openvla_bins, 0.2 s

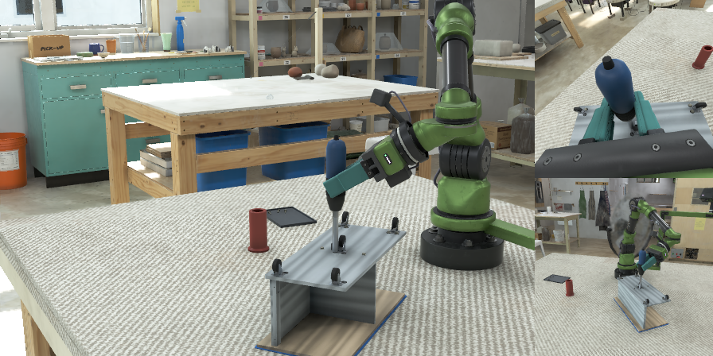R 113 10 1246, -79 46 40, 33 -22 92, 32. Camera 540, -2 -97 -23

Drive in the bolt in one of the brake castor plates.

127 120 127 128 128 128 1
